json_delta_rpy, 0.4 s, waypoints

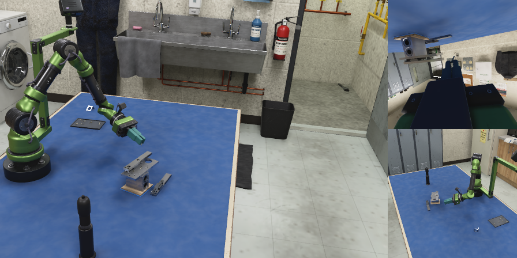R 406 169 106, 82 -44 -36, 45 89 -6, 6. Camera 770 -1210 832, -10 90 -42, 99 14 6

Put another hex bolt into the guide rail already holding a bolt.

{"arm": {"position": {"x": -54.1, "y": 77.4, "z": -33.9}, "rotation": {"roll": 4.5, "pitch": 12.6, "yaw": 4.3}, "grip": 0.00}}
